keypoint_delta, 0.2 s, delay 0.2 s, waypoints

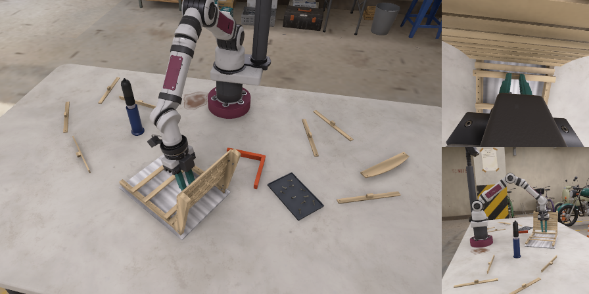R -93 704 537, 17 98 -14, -65 0 -76, 17. Camera 765, 0 70 71, 100 1 0

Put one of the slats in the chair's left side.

R500503500497500496502500503
